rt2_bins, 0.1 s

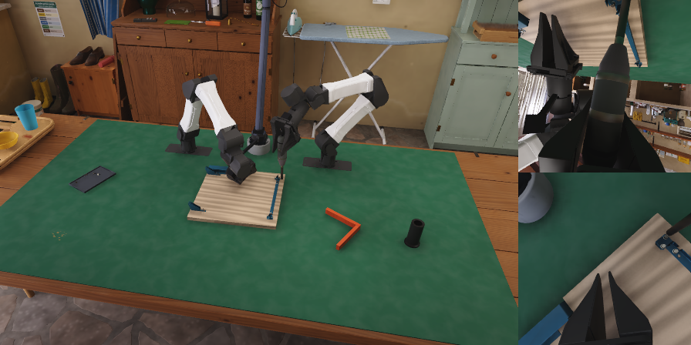R 211 18 39, -44 25 -86, 50 87 -1, 12. L 238 117 150, 76 -42 -50, 49 87 3, 35. Camera 1441 267 916, -80 -15 -58, -18 98 0

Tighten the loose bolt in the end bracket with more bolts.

0 128 128 126 128 127 128 213 128 128 128 128 128 128 170
